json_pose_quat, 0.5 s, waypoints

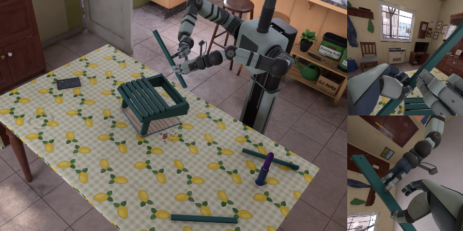R 632 34 509, 96 27 -6, -19 79 59, 50, tips 13 8 104, 20 70 105, 6 71 105, -8 33 55. L 653 74 477, 25 -79 -57, -95 -30 -1, 5, tips 14 -32 103, 19 -51 105, 5 -50 105, -8 -36 47. Base. Camera 1400 1222 1449, -40 -61 -69, -87 49 7
{"right": {"position": [0.632, 0.034, 0.509], "rotation": [0.618, 0.129, 0.715, 0.301], "gripper": 0.050, "thumb": [0.013, 0.008, 0.104], "index": [0.020, 0.070, 0.105], "middle": [0.006, 0.071, 0.105], "ring": [-0.008, 0.033, 0.055]}, "left": {"position": [0.653, 0.074, 0.477], "rotation": [0.274, 0.712, -0.525, 0.377], "gripper": 0.005, "thumb": [0.014, -0.032, 0.103], "index": [0.019, -0.051, 0.105], "middle": [0.005, -0.050, 0.105], "ring": [-0.008, -0.036, 0.047]}, "base": [0.000, 0.000, 0.000]}

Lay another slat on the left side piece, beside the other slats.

{"right": {"position": [0.660, 0.036, 0.507], "rotation": [0.585, 0.158, 0.725, 0.327], "gripper": 0.035, "thumb": [0.014, 0.021, 0.104], "index": [0.020, 0.065, 0.105], "middle": [0.006, 0.066, 0.105], "ring": [-0.008, 0.033, 0.053]}, "left": {"position": [0.654, 0.074, 0.477], "gripper": 0.000, "thumb": [0.015, -0.047, 0.097], "index": [0.019, -0.043, 0.102], "middle": [0.005, -0.042, 0.101], "ring": [-0.008, -0.035, 0.048]}}
